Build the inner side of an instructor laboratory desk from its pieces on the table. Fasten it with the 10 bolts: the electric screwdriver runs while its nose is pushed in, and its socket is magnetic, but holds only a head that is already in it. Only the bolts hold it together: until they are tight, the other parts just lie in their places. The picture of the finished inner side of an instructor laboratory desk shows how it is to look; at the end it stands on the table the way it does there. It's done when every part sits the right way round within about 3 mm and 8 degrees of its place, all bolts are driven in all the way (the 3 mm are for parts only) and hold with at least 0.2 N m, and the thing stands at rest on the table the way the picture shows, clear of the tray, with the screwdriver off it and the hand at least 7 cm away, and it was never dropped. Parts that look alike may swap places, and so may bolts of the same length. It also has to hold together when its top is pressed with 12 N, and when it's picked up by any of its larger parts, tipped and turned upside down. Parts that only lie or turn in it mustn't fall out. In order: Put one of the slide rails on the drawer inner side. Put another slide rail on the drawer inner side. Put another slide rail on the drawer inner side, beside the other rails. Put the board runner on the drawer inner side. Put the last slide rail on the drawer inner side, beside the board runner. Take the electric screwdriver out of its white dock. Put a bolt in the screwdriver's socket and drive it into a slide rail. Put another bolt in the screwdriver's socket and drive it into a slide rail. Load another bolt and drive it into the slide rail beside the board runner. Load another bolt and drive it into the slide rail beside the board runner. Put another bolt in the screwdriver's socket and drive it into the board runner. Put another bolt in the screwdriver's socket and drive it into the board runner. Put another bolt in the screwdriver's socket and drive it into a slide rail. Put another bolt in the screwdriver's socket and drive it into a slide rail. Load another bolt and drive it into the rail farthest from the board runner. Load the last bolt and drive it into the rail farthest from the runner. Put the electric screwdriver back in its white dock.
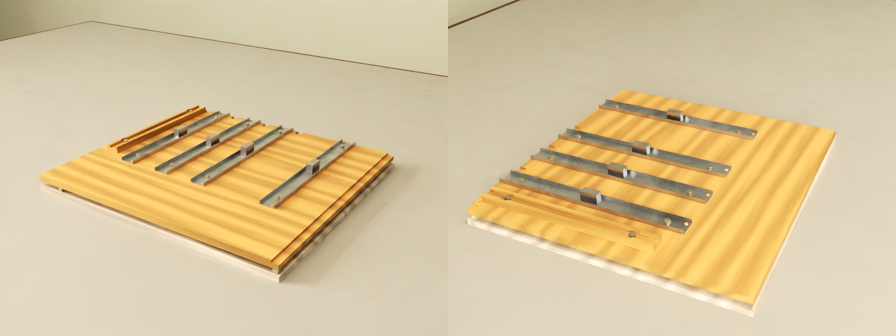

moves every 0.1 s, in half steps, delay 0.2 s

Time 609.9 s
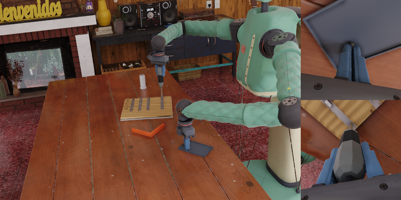C523 R502678775500600499416500555034e551626892 L528720617501600501528501404002e624640538

R504472501 L502474501
R504464501 L505466504502498501500
R504464499 L506460508506494500500
R504468495 L508456520520482498500
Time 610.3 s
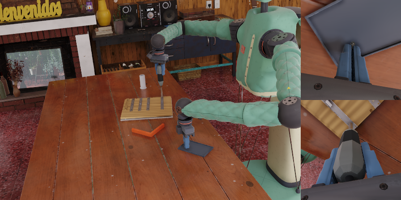C523 R502675775500600500416500555034e550626892 L528718617501600501528501404002e624639537

R505472487 L511456536534470495500
R510474472 L516458552548456489500
R518474453e457494464 L520460564560446485500
R527474433 L521458573569442477500
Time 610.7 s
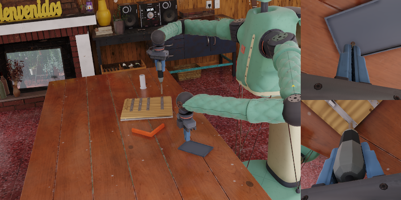C523 R503669773500600499416500555034e549624891 L530709622502599515541513410002e628637536

R533470418 L521454575574442469500
R533470410 L521452575575446460500e530512498
R533470412 L519452572573452455500
R533470412 L518452570572458451500
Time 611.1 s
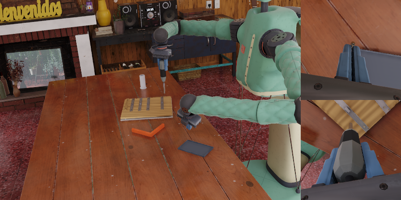C523 R508664760500600500416500555034e539623882 L534700637502580560576538447002e637638534

R533470410 L519452566571466448500
R533470410500500500500e433488407 L518456553561476453500
R532470414 L513466541547484461500e498532506
R532470414 L509476529533490473500
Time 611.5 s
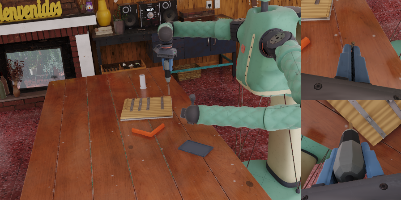C523 R514658740500600500416500555034e524622864 L537690651499539592598521492002e643642534

R532468414 L507482517517496487500
R534474414 L505496510508498494500
R533470412
R533470410 L501496503
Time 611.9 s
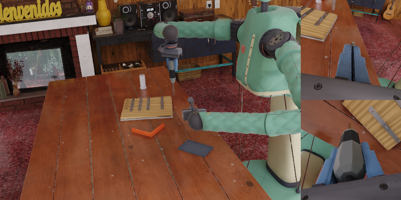C523 R521653720500600500416499555034e512617844 L539685657497515599600500503002e644646535

R533470410
R533468410
R534470414
R535468412
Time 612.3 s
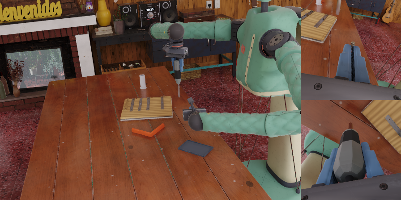C523 R528647700500600500416500555034e503614821 L539685657496513599600500504002e644647535

R535468412e486476394
R534470414e495444405
R533474418500500500500e501434411
R529478421
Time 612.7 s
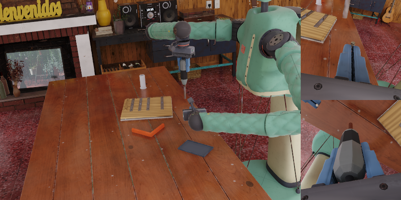C523 R535641680500600501416500555034e499608799 L539685657496513599600500504002e644646535

R523482428
R517494445
R512500460 L501498504
R508502477
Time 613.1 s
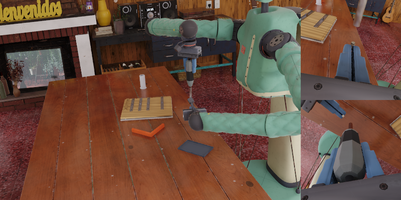C523 R541638663500600501416499555034e500598780 L539685657496514599600500504002e644647535

R505500491
hold
R501496503
R501496503
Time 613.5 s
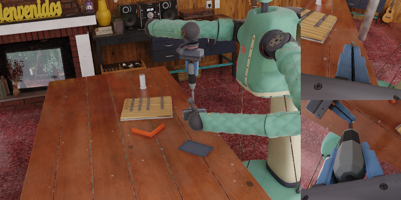C523 R542639656500600501416500555034e500599774 L539685657496514599600500504002e644647535

hold
hold
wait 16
R499498504
R496500505
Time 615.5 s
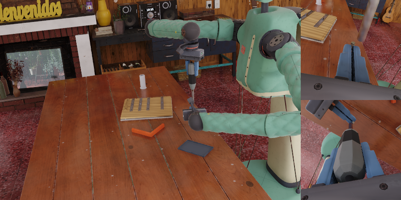C523 R542639656500600501416500555034e500599774 L539685657496514599600500504002e644647535

R494504506
R491506507
R494508506e499508502
R499508504
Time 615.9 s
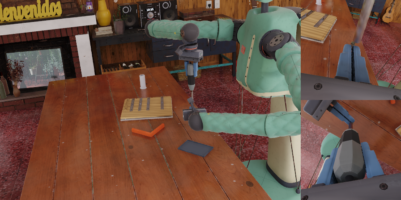C523 R541641657500600501416500555034e500600774 L539685657496514599600500504002e644647535

R501506503
R502504501
R501504503 L501492503
hold
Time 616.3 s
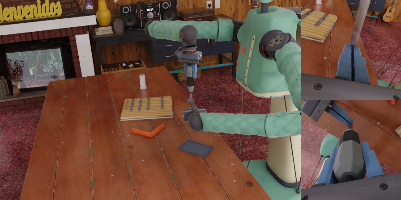C523 R540642657500600501416500555034e500600775 L539685657496514599600500504002e644647535

R503498503
R503496503
R503494503
hold
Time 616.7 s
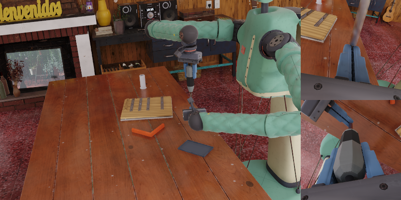C523 R540643657500600501416499555034e500600775 L539685657496514599600500504001e644647535

hold
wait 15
R502498501
R502500501
R502504501
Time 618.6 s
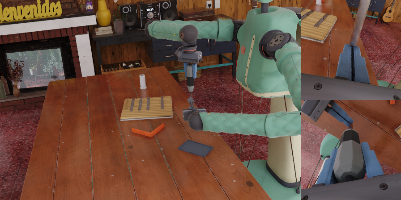C523 R540642657500600501416499555034e500600775 L539685657496514599600500504002e644647535

R500506500
R500506500
hold
hold
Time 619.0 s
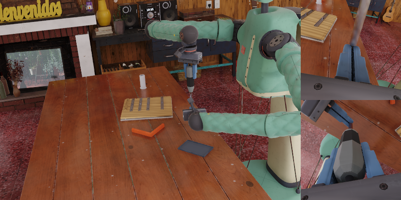C523 R540643657500600501416499555034e500601775 L539685657496514599600500504002e644647535

hold
R501498503
R503494503
R503494503
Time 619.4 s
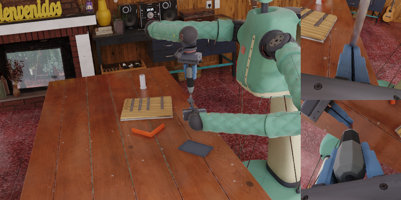C523 R540643657500600501416499555034e500601775 L539685657496514599600500504002e644647535

hold
R501496503
hold
hold
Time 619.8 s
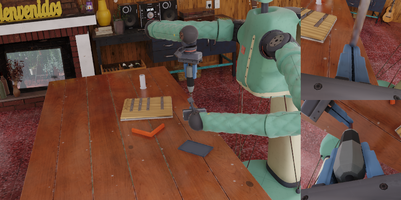C523 R540643657500600501416499555034e500601775 L539685657496514599600500504001e644647535

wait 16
L503498503500500500514
hold
hold
hold
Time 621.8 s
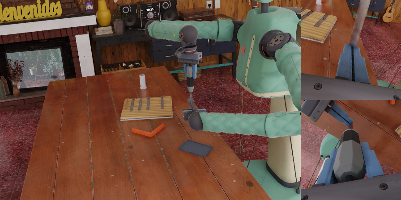C523 R540643657500600501416500555034e500601775 L539685657496514599600500504001e644647535

L502496501
R501492503
R501488504 L501496496
R499484510 L502496488
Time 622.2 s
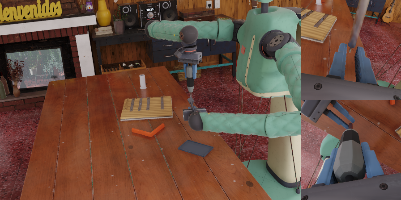C523 R540643657500600501416500555034e500601775 L539685657496514599600500504015e644647535

R493484521 L502494482
R484490539 L503492480
R475500559 L502494482e500492500
R466512575 L501496490
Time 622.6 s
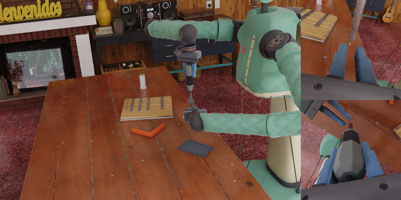C523 R539641659500600501416500555034e499600777 L539685654496514599600500504015e645646535

R460522586 L499496496
R459528587
R459526583e507526589
R459526583
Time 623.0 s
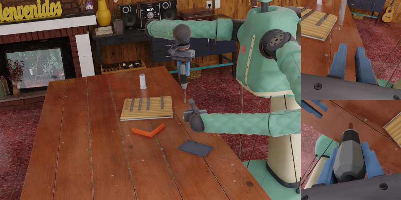C523 R532645674500600500416500555034e499604795 L539684651496514599600500504015e647644534

R459528587
R459526587
R458526589
R458528589e528522590
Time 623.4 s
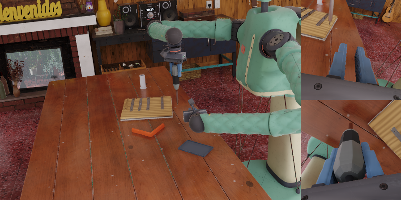C523 R522652692500600500416500555034e502609815 L539684651496514599600500504015e647644534

R458528589 L502498501
R459524587
R458524585
R461528582e536518572
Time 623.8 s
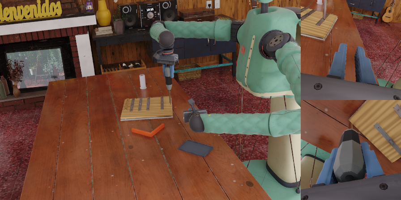C523 R513659711500600500416500555034e508614836 L539684651496514599600499504015e647645534

R465528577
R473522560
R482516538
R492510518
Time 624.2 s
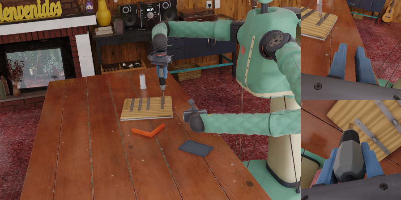C523 R504666728500600500416500555034e517618854 L539684651496514599600500504015e647645534

R497504508
hold
hold
hold
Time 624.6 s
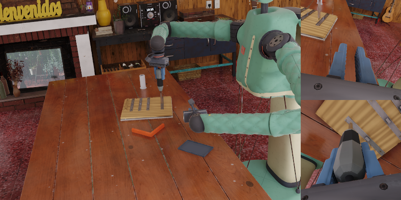C523 R501669733500600501416500555034e519620858 L539684651496514599600500504015e647645534

hold
R501496503
hold
hold
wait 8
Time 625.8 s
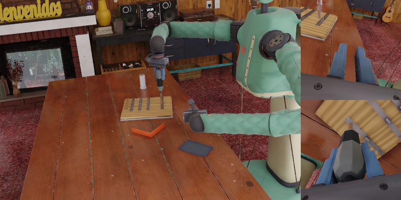C523 R501669733500600501416500555034e519620858 L539684651496514599600500504015e647645534

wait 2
R501498503
R501502503
R503506503
R504506501
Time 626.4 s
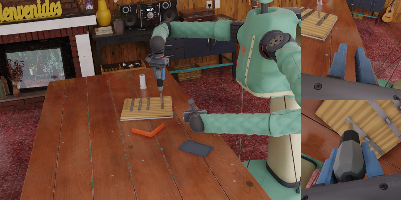C523 R501669733500600501416500555034e519620858 L539684651496514599600500504015e647645534

R504506501
R502506501
R501506503
R501504503
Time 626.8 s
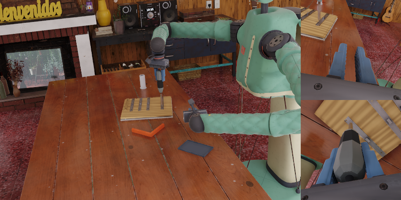C523 R501672733500600501416500555034e519621858 L539684651496514599600500504015e647645534

R503502503
R503502503
R501502503
hold
